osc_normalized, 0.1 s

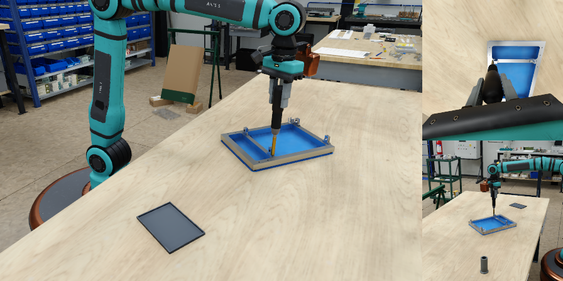R 716 -45 207, -1 -1 -100, -83 56 0, 35. Base. Camera 826 -944 518, -30 85 -44, 94 33 0

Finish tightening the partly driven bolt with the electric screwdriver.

[0.000, 0.000, 0.000, 0.000, 0.000, 0.000, 1.00, 0.000, 0.000, 0.000]
